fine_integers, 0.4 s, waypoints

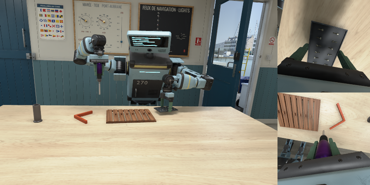R 454 -378 1035, 0 0 -100, 42 -91 0, 34. L 428 90 796, 0 0 -100, 95 30 1, 96. Base. Camera 1620 -242 1194, -97 11 -23, 10 99 4
45405,-37830,103548,-30671,-6731,35,3402,42848,8986,79589,18535,25336,76,9579,0,0,0

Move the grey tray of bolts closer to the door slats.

45352,-37829,103658,-30672,-6732,24,1,42795,8975,77919,18536,25340,82,8579,5,-2,0
